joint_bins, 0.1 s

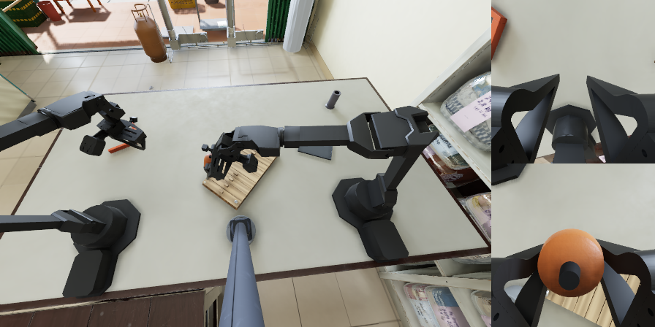R joints 76 23 80 0 44 1, 203 87 143, 14 53 -84, 97 -26 0, 38. L joints 28 -14 120 0 74 -1, 302 342 149, 1 0 -100, -48 -88 -1, 34. Head -6 60. Camera -94 -7 652, 50 -5 -87, -10 -100 0

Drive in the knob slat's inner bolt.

128 132 119 128 137 127 128 128 128 128 128 128 128 129 128 128
